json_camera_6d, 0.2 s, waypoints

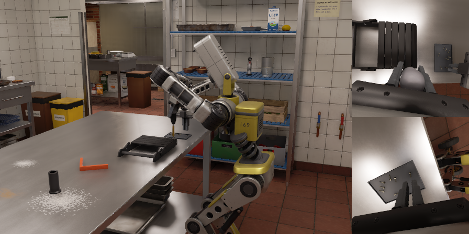R 60 70 2196, -1 97 23, 82 14 -56, 9. L -22 -12 1991, -35 82 44, 55 -20 81, 34. Base. Camera 653, -1 -97 -24
{"right": {"position": [0.060, 0.070, 2.196], "rotation": [0.573, -0.177, 0.800, 0.819, 0.139, -0.556], "gripper": 0.009}, "left": {"position": [-0.022, -0.012, 1.991], "rotation": [-0.756, -0.530, 0.385, 0.553, -0.201, 0.809], "gripper": 0.034}, "base": [0.000, 0.000, 0.000]}

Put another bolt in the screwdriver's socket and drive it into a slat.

{"right": {"position": [0.062, 0.079, 2.198], "rotation": [0.594, -0.178, 0.784, 0.804, 0.137, -0.578], "gripper": 0.010}, "left": {"position": [-0.022, -0.013, 1.990], "rotation": [-0.756, -0.530, 0.385, 0.553, -0.201, 0.809], "gripper": 0.024}, "base": [0.000, 0.000, 0.000]}
